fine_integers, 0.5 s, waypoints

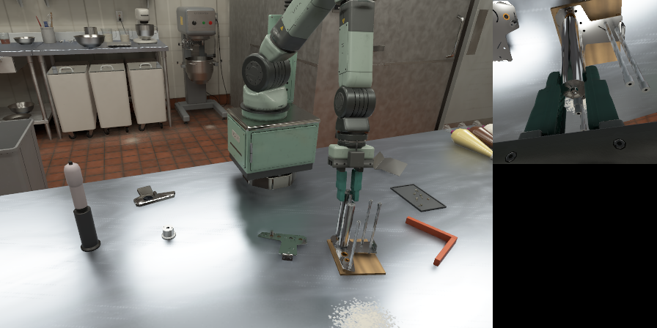R 417 14 157, 25 -9 -96, 33 95 0, 24. Camera 975 -466 579, -84 32 -44, 35 94 1
41743,1407,15674,4733,28382,-702,2370

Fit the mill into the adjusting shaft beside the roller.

41786,1432,15561,4730,28386,-698,1392
